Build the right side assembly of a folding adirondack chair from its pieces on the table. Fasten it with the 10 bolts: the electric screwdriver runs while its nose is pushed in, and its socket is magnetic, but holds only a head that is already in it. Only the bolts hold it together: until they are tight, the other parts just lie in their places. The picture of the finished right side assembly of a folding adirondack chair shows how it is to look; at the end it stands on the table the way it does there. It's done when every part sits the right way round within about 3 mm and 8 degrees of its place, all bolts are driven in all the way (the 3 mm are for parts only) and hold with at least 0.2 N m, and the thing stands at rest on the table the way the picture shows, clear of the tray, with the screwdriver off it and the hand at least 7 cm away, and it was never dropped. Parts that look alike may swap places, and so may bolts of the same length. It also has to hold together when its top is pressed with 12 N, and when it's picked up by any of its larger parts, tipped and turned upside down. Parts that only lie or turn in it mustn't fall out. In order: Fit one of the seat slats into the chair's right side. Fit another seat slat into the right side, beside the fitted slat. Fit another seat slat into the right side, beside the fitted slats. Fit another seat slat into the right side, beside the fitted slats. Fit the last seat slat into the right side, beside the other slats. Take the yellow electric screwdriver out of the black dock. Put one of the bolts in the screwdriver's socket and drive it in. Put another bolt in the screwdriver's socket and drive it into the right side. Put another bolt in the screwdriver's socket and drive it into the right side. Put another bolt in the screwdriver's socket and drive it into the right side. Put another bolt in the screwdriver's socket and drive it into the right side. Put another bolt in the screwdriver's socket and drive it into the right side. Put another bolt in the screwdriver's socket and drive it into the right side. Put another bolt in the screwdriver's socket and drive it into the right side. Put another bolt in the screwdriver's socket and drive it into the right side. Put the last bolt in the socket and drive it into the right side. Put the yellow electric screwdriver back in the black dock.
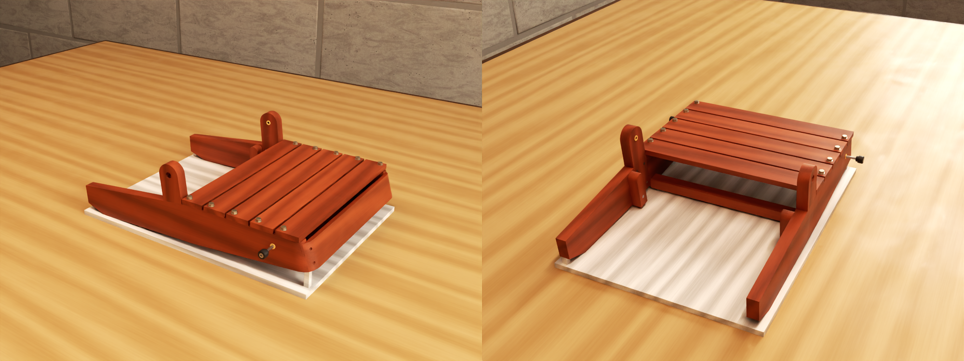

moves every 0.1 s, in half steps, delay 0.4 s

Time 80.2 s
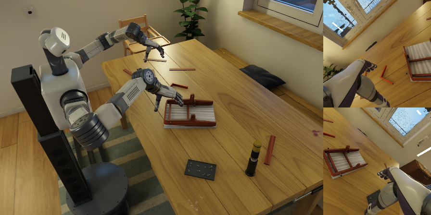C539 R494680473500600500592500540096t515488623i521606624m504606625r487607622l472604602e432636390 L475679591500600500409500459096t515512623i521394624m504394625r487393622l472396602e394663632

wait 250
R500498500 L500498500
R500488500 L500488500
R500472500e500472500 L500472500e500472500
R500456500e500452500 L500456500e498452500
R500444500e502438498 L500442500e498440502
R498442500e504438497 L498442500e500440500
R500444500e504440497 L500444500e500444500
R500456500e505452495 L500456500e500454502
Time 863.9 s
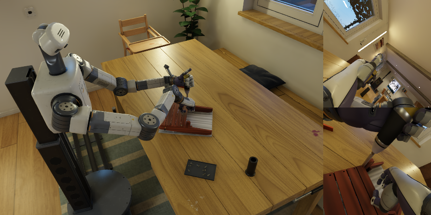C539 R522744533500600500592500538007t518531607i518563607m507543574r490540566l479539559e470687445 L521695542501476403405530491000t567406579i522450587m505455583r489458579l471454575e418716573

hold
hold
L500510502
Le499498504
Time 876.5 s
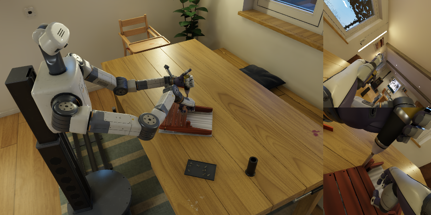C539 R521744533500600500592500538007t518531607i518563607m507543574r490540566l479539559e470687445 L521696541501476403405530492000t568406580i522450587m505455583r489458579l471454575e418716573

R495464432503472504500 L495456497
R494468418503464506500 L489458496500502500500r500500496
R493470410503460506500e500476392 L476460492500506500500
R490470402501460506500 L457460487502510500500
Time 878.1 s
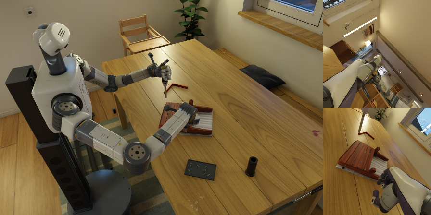C539 R517725477489599499535504594007t518531607i518563607m507543574r490540566l479539559e463677392 L483670529473476407406527520000t568406580i522451587m505455583r489458579l471454575e397720589

R494498404501458506500 L487494496502504500500
R494502406501458506500 L496498499
R494506404501460508500 L500498500502502498500
R495510408501462508500
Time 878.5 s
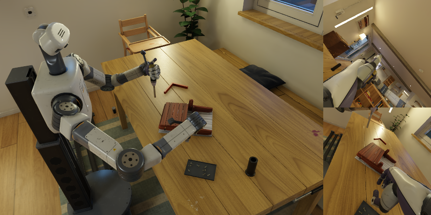C539 R515723458486599498508504600007t518531607i518563607m507543574r490540566l479539559e459676385 L468664524463475411409527531000t568406580i522451587m505455583r489458579l471454575e392719592

R494512418501464506500
R495510434501470504500
R497506456498480502500
R498504474498488502500e505492503
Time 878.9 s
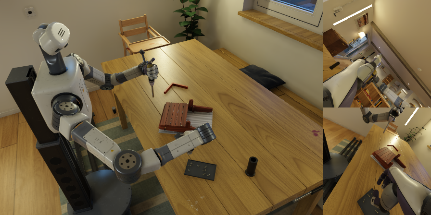C539 R513723438483598495480502598007t518531607i518563607m507543574r490540566l479539559e458675383 L466663524461475411409527533000t568406580i522451587m505455583r489458579l471454575e391719593

R498502488
hold
hold
hold
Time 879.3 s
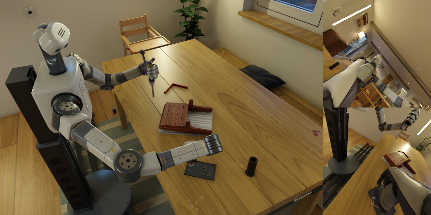C539 R512725425482598493460499592007t518531607i518563607m507543574r490540566l479539559e458675383 L466663524461476411409527533000t568406580i522451587m505455583r489458579l471454575e391719593

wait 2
R500500500500498500500 B500499501
B501493509
B503482524
B506468542
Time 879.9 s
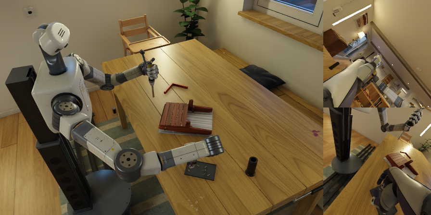C539 R512725423481598492458500591007t518531607i518563607m507543574r490540566l479539559e459674383 L466663524461476411409527533000t568406580i522451587m505455583r489458579l471454575e391719593

B507456556
B506449565
B504446569
B502447567
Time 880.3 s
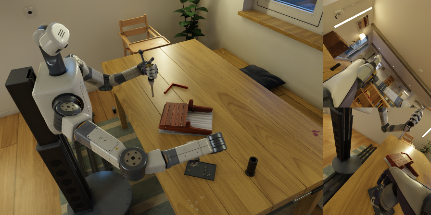C539 R516725426482598490453500588007t518531607i518563607m507543574r490540566l479539559e463674383 L465663525465475410408527528000t568406580i522451587m505455583r489458579l471454575e389719591

B499453560
B497463549
B497476532
B499489514
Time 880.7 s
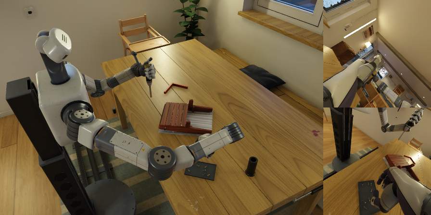C539 R533725435484598487437500578007t518531607i518563607m507543574r490540566l479539559e487674384 L464663522482476405404527511000t568406580i522451587m505455583r489458579l471454575e377719576

hold
hold
hold
hold
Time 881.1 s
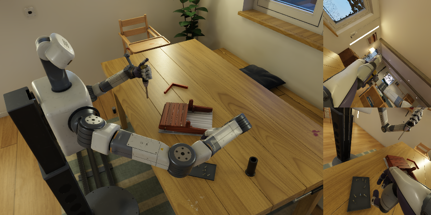C539 R540725442485598486428499570007t518531607i518563607m507543574r490540566l479539559e503674387 L461663520495476403404527499000t568406580i522451587m505455583r489458579l471454575e367719560

hold
hold
hold
hold
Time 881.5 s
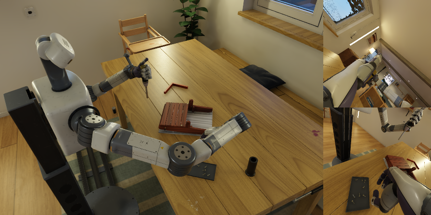C539 R540725443486598485428500570007t518531607i518563607m507543574r490540566l479539559e504674387 L461663521494475403404527499000t568406580i522451587m505455583r489458579l471454575e367719560

hold
R500500500
R500500500
hold
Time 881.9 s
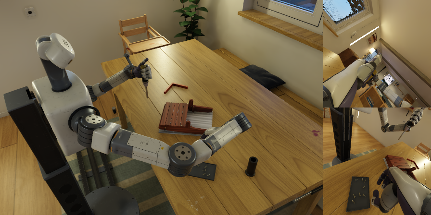C539 R540725443486598485428500570007t518531607i518563607m507543574r490540566l479539559e504674387 L461663521494476403404527499000t568406580i522451587m505455583r489458579l471454575e367719560

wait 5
R500504500t499490499i499510500 L501498496
R500514500t499491499 L506498487
R500532502t499492500 L513496471502502500500
R500556502 L522494452502504500500
R501576504 L531492430500506500500
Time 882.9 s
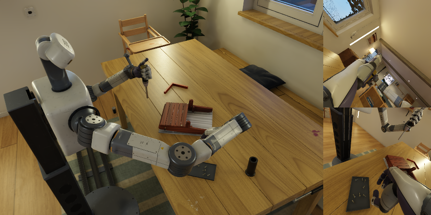C539 R540725443486598486428500570008t518531607i518563607m507543574r490540566l479539559e504674387 L461663521494476403404527499000t568406580i522451587m505455583r489458579l471454575e367719560

R499580504 L538492410500508500500
R498572502 L542490400502508500500
R498552500 L545488395502508500500e569498478
R500530500 L547488395502508500500
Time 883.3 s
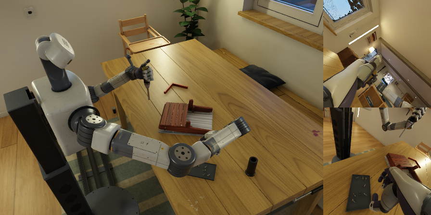C539 R540733443485598485428500570022t517521607i517573607m507543574r490540566l479539559e504676388 L465663514492476403404527501000t568406580i522451587m505455583r489458579l471454575e371719559

R500512500 L547488393502508500500
L545486395502506500500
L545486395502506500500e573486463
L544488401502506502500
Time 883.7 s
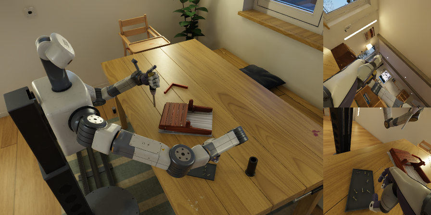C539 R540746444485598485428500570022t517521607i517573607m507543574r490540566l479539559e503682392 L473661494486475404404527507000t568406580i522451587m505455583r489458579l471454575e383721554

L540490412502506502500
L533492430500506500500
L524494451
L515496471
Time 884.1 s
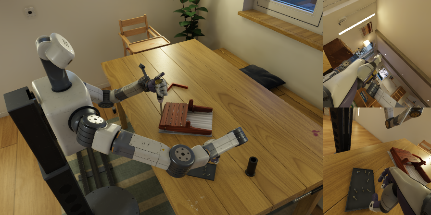C539 R540747444485598485428500570022t517521607i517573607m507543574r490540566l479539559e503683393 L482658473481476405405528512000t568406580i522451587m505455583r489458579l471454575e398719546

L506498489
hold
hold
L500498500
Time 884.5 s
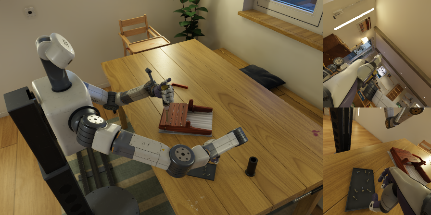C539 R540747444485598485428500570022t517521607i517573607m507543574r490540566l479539559e503683393 L488657461477475406405527516000t568406580i522451587m505455583r489458579l471454575e409717537

L500498498502500500500
hold
hold
hold
hold
